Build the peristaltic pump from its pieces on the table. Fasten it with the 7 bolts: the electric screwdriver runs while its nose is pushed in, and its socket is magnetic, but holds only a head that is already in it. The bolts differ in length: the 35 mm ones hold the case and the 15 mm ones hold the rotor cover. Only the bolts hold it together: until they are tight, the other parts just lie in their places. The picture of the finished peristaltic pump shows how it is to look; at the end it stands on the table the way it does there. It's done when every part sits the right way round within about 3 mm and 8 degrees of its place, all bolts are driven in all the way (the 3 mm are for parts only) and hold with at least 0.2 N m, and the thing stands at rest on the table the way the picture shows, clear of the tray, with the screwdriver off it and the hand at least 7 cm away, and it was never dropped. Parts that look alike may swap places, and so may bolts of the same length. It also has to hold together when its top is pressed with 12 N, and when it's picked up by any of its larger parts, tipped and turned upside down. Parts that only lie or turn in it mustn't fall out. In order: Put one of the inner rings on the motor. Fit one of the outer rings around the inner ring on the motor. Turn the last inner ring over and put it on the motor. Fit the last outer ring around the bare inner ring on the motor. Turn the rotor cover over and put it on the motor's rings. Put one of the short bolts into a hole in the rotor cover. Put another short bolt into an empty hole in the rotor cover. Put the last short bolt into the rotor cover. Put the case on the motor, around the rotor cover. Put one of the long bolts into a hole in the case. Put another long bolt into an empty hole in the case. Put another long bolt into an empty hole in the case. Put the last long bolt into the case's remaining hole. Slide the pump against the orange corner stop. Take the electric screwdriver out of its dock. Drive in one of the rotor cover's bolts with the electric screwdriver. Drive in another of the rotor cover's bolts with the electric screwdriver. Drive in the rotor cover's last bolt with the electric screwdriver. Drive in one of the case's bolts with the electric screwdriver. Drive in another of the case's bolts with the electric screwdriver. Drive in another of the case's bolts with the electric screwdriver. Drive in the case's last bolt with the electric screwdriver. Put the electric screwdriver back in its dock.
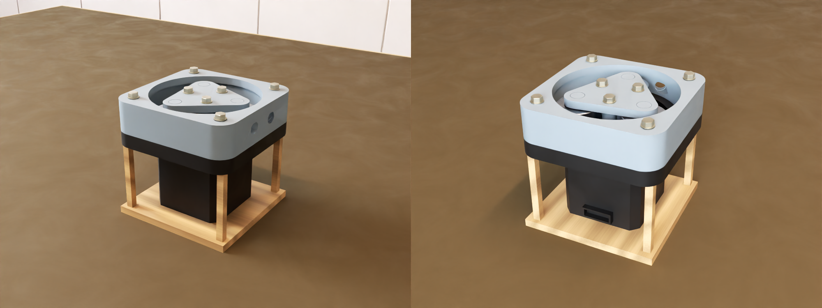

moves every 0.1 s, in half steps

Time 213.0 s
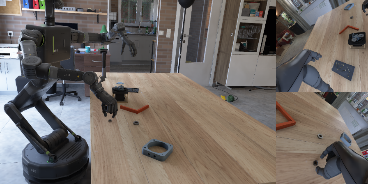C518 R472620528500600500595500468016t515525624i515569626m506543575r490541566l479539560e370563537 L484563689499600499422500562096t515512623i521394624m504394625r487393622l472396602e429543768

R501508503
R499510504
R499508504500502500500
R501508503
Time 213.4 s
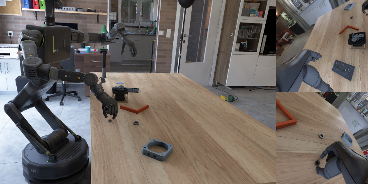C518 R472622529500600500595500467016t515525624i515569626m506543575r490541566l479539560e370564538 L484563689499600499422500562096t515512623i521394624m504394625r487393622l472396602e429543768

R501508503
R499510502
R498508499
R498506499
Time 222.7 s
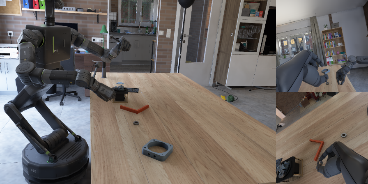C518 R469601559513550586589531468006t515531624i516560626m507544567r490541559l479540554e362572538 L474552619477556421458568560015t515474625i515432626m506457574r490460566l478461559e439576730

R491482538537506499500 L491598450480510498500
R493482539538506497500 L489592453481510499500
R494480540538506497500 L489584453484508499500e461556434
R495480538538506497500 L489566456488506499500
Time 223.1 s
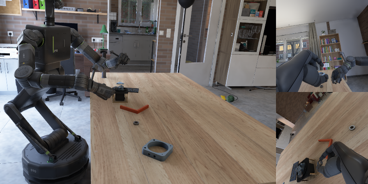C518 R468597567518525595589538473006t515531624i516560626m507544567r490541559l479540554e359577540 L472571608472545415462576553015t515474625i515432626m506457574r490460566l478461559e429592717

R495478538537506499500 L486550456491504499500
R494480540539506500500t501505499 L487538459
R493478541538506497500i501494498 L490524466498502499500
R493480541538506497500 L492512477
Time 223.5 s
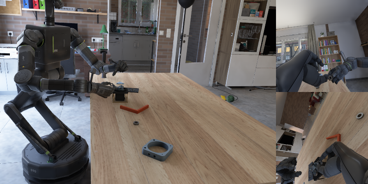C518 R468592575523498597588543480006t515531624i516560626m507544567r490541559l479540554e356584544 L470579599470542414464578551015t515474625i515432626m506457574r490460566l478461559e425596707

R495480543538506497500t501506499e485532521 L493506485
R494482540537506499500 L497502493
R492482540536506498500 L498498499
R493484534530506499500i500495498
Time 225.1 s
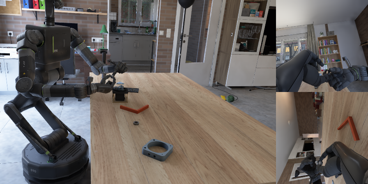C518 R467585588529457586589546493006t516531624i516560625m507544567r490541559l479540554e352596554 L469580597470542414464578551015t515474625i515432626m506457574r490460566l478461559e425596705

hold
hold
Rt500506498
hold
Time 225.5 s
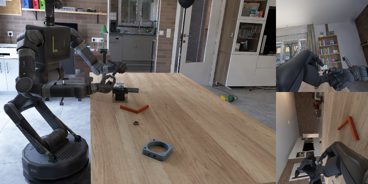C518 R467585588529457586589546493006t516532624i516561626m507544567r490541559l479540554e352596554 L469580597470542414464578551015t515474625i515432626m506457574r490460566l478461559e425596705

hold
Rt500505499
Ri501494498
hold
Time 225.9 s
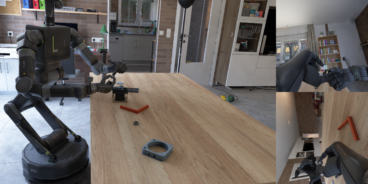C518 R467585588529457586589546493006t515532624i516560626m507544567r490541559l479540554e352596554 L469580597470542414464578551015t515474625i515432626m506457574r490460566l478461559e425596705

hold
hold
Ri500495499
Rt501506499
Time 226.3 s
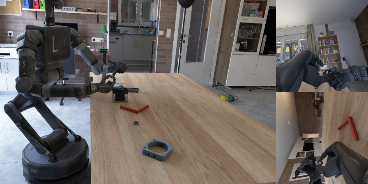C518 R467585588529457586589546493006t515531624i516560626m507544567r490541559l479540554e352596554 L469580597470542414464578551015t515474625i515432626m506457574r490460566l478461559e425596705

hold
hold
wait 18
Rt501506498
L497500501498498499500
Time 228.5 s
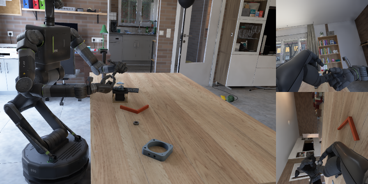C518 R467585588529457586589546493005t515532624i515561626m507544567r490541559l479540554e352596554 L469580597470542414464578551015t515474625i515432626m506457574r490460566l478461559e425596705

L496502499
L495504497497496501500
Rt501505499 L496506492497496501500
L495508489
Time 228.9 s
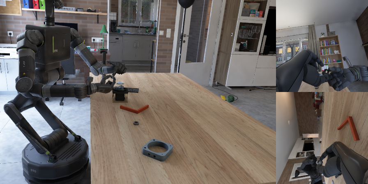C518 R467585588529457586589546493005t515532624i515561626m507544567r490541559l479540554e352596554 L469582596472541413463579549015t515474625i515432626m506457574r490460566l478461559e423597705

L494506488498498499500
L495504487
L495504487
L495504489
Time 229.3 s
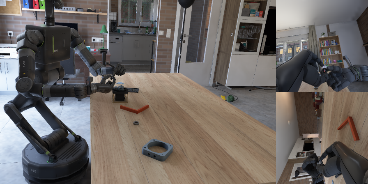C518 R467585588529457586589546493006t515532624i515561626m507544567r490541559l479540554e352596554 L468583593473540413463579548015t515474625i515432626m506457574r490460566l478461559e422598702

L497502493
L497500498
hold
hold
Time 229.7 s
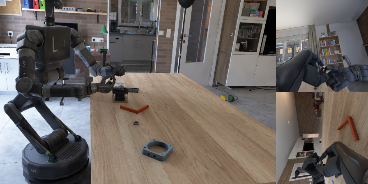C518 R467585588529457586589546493006t515532624i515561626m507544567r490541559l479540554e352596554 L467584591473541413463579548015t515474625i515432626m506457574r490460566l478461559e422598701

hold
hold
L499498502
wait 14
Rt500505498
L499496504
Ri501494498 L501496506t500496500i500504500
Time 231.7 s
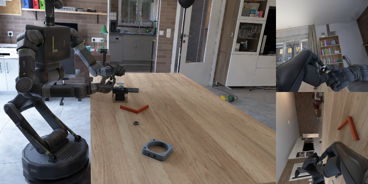C518 R467585588529457586589546493005t515532624i515561626m507544567r490541559l479540554e352596554 L467584592473541413463579548015t515474625i515432626m506457574r490460566l478461559e422598701

Lt500494500i500506500
Lt500494500i500506500
Rt501506499 Lt499495500i500506500
Lt500499500i500502500
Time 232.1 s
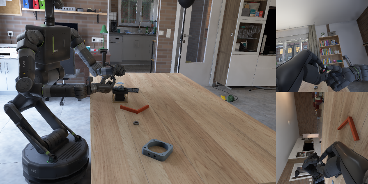C518 R467585588529457586589546493006t515531624i516560625m507544567r490541559l479540554e352596554 L468584592473541413463579548006t515469625i515438626m506457574r490460566l478461559e422598701

Lt501495498i501506498m500500499r500500499l501500499
Lt501494498i501506498m500500497r500500497l501500497
Lt500493498i501507498
Lm500500497r500500497
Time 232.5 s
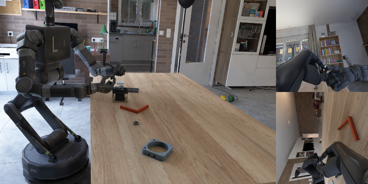C518 R467585588529457586589546493006t515531624i516560625m507544567r490541559l479540554e352596554 L468584592473541413463579548005t515468624i516439626m507456571r490460563l479461557e422598701

Lm500500497r500500497l500500498
Lm500500497
Lm500500497r500499498l500499498
Lm500500497
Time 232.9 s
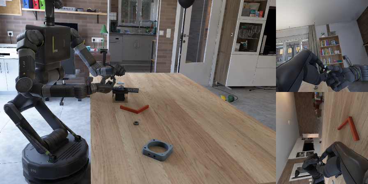C518 R467585588529457586589546493006t515531624i516560625m507544567r490541559l479540554e352596554 L468584592473541413463579548005t515468624i516439626m507456568r490460560l479460554e422598701

Lt501493498r500499499l500499499
Lr500499499
hold
Lt501494499
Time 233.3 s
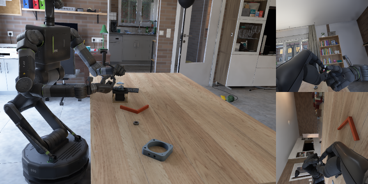C518 R467585588529457586589546493006t515531624i516560625m507544567r490541559l479540554e352596554 L468584592473541413463579548005t515468624i516439626m507456566r490458559l478459554e422598701

hold
hold
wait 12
Rt500503499i500498499
Rt501500500i500499500
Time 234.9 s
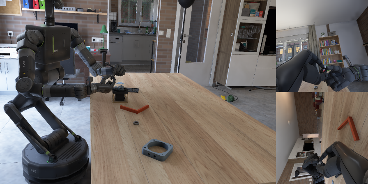C518 R467585588529457586589546493006t515531624i516560625m507544567r490541559l479540554e352596554 L468584592473541413463579548005t515468625i516439626m507456566r490458559l478459554e422598701

Rt500499500i500501500
Rt500498500i500502500
Rt500498500i500502500
Rt500497500i500503500
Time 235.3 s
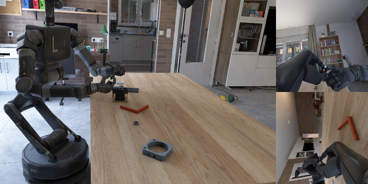C518 R467585588529457586589546493009t515529624i516562626m507544567r490541559l479540554e352596554 L468584592473541413463579548005t515468625i516439626m507456566r490458559l478459554e422598701

Rt500496500i499506500m500500502r500500502l500500502
Rt500498500m500500505r500499504l500499504
Rt500499500m500500505r500499505
Ri500501500m500500505r500499503l501499503
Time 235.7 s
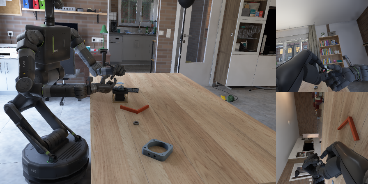C518 R467585588529457586589546493015t515526624i515568626m507543571r490540563l478539557e352596554 L468584592473541413463579548005t515468625i516439626m507456566r490458559l478459554e422598701

Rm500500502r500500502
Rm500500502r500500502l500500501
Rl500500501
R496498502
R496498499
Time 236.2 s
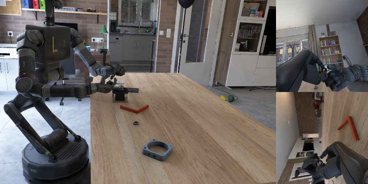C518 R466585588529457586589546493015t515526624i515568626m507543574r490540566l479539559e352596554 L468584592473541413463579548005t515468625i516439626m507456566r490458559l478459554e422598701

R496500495
R495504489
R493508483
R490510476
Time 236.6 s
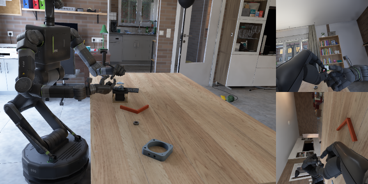C518 R465587585529457586589546493015t515526624i515568626m507543574r490540566l479539559e351596553 L468584592473541413463579548005t515468625i516439626m507456566r490458559l478459554e422598701

R489512473
R490510476
R492508480
R495504487
